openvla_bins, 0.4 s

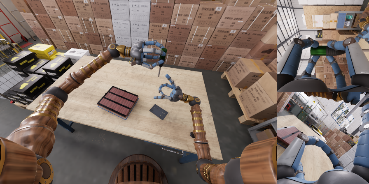R 161 -33 776, -92 -38 7, 34 -72 60, 0, tips 0 -7 163, 134 0 167, 0 7 161, -137 0 165. L 134 -209 574, 98 14 -10, -13 99 10, 43, tips 0 33 177, 32 1 177, -1 -30 177, -30 -1 177. Base. Head 0 50. Camera 835, 0 -64 -77

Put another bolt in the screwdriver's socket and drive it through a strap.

128 128 128 128 128 128 0 128 128 128 128 128 128 128 128 129 128 128 128 128 128 128 128 128 128 37 128 128 128 128 128 128 128 128 128 128 128 128 128 128 128 128 128
